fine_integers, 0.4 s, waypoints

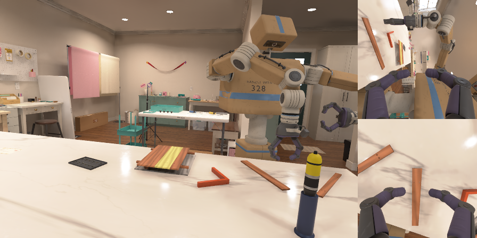R 453 -102 109, 0 0 -100, 13 -99 0, 45, tips 0 -31 131, 0 30 130. L 308 146 260, 0 -100 0, 0 0 100, 30, tips 0 24 130, 0 -23 131. Base. Camera 1193 -591 378, -98 11 -16, 10 99 4
45312,-10181,10920,-31352,-1989,36,4461,0,-3129,13050,0,2992,13043,30818,14612,25988,15704,0,-3,3005,0,2390,13036,0,-2275,13094,0,0,0

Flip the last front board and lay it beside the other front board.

32684,-11710,1398,-31352,-1991,42,4479,0,-3123,13051,0,3021,13052,30813,14558,26037,15714,-1,-3,3039,0,2397,12959,0,-2257,13093,1,-2,0
